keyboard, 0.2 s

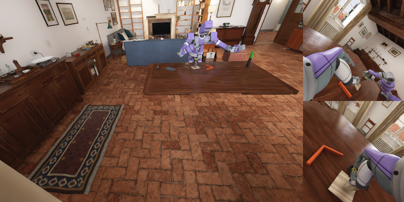R 701 679 1963, 1 100 -2, 30 -2 -95, 4, tips 17 33 107, 18 61 108, 7 43 69, -10 41 61. L 1102 552 1944, -94 13 32, 33 2 95, 24, tips 15 -20 124, 15 -74 125, 6 -44 75, -10 -40 66. Base. Camera 1571, -3 59 81, 100 5 0

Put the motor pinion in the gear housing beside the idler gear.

R> a1 x2
